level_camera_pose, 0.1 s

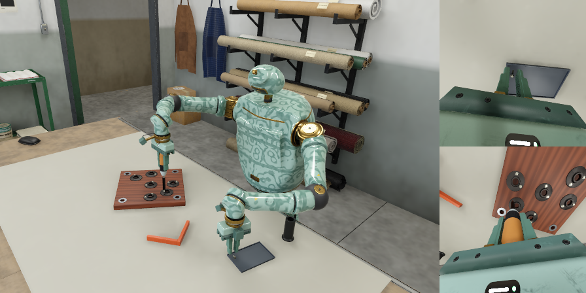R -220 688 1280, 0 100 0, -66 0 75, 31. L 79 830 929, 1 100 0, 91 -1 40, 15. Base. Camera 863, 2 42 91, 100 -4 0
R445672570500600500434500575031 L520708482501600500591499540015 B500500500

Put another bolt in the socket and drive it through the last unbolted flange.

R445673570500600500434500575000
